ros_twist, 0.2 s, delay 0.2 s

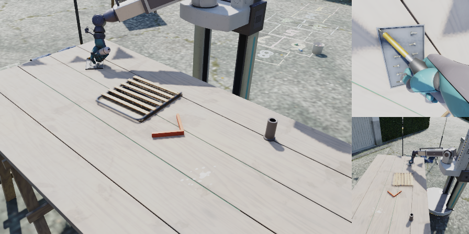R 610 -308 30, 81 22 -54, -57 15 -81, 0, tips 36 65 102, 19 31 73, 5 29 74, -8 25 71, -21 27 71. Base. Camera 1573 1208 853, -61 -56 -56, -68 73 1

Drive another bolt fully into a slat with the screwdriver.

twist: {linear: {x: 0.013, y: -0.013, z: 0.020}, angular: {x: 0.01, y: -0.43, z: -0.27}}
gripper: {position: 0.000}
thumb: {thumb_x: 0.000, thumb_y: 0.000, thumb_z: 0.000}
index: {index_x: 0.000, index_y: 0.000, index_z: 0.000}
middle: {middle_x: 0.000, middle_y: 0.000, middle_z: 0.000}
ring: {ring_x: 0.000, ring_y: 0.000, ring_z: 0.000}
little: {little_x: 0.000, little_y: 0.000, little_z: 0.000}
cmd_vel: {linear: {x: 0.000, y: 0.000}, angular: {z: 0.00}}
